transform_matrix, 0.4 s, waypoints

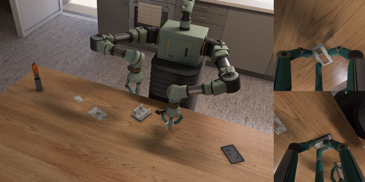R 399 -166 140, 0 0 -100, -31 95 0, 24, tips 0 -20 147, 17 10 147, -17 10 147. L 472 94 36, 0 0 -100, -35 -94 0, 42, tips 0 32 134, 24 -15 133, -22 -15 132. Base. Camera 1614 310 1158, -74 -28 -61, -39 92 4
right matrix: -0.952 -0.305 0.004 0.399 -0.305 0.952 0.003 -0.166 -0.005 0.002 -1.000 0.140; gripper: 0.024; thumb: 0.000 -0.020 0.147; index: 0.017 0.010 0.147; middle: -0.017 0.010 0.147
left matrix: 0.936 -0.353 -0.002 0.472 -0.353 -0.936 0.001 0.094 -0.003 0.000 -1.000 0.036; gripper: 0.042; thumb: 0.000 0.032 0.134; index: 0.024 -0.015 0.133; middle: -0.022 -0.015 0.132
base: 0.000 0.000 0.000

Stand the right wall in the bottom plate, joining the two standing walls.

right matrix: -0.952 -0.305 0.003 0.399 -0.305 0.952 0.003 -0.166 -0.004 0.002 -1.000 0.140; gripper: 0.023; index: 0.018 0.010 0.147
left matrix: 0.937 -0.348 -0.005 0.472 -0.348 -0.937 0.001 0.094 -0.005 0.001 -1.000 0.043; gripper: 0.027; thumb: 0.000 0.025 0.131; index: 0.020 -0.007 0.130; middle: -0.022 -0.010 0.131
